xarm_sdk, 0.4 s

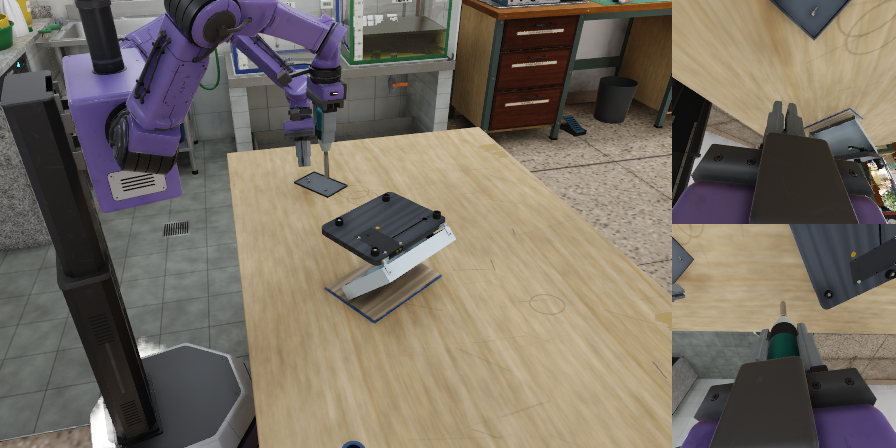R 454 -189 344, -4 1 -100, -2 -100 -1, 36. L 514 96 132, -13 -43 -89, 77 -62 18, 7. Base. Camera 7 -1210 827, 35 76 -55, 90 -43 -1
right.set_servo_cartesian([454.2, -188.8, 344.4, -179.6, 2.5, -0.9])
right.set_gripper_position(322)
left.set_servo_cartesian([514.5, 96.1, 131.9, 168.5, 24.4, 46.4])
left.set_gripper_position(65)
base.move(0.0, 0.0, 0.0)

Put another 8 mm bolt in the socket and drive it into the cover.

right.set_servo_cartesian([477.5, -299.8, 331.7, -179.9, 2.8, 6.3])
right.set_gripper_position(6)
left.set_servo_cartesian([594.4, 124.4, 76.3, 178.0, 2.2, 26.5])
left.set_gripper_position(78)
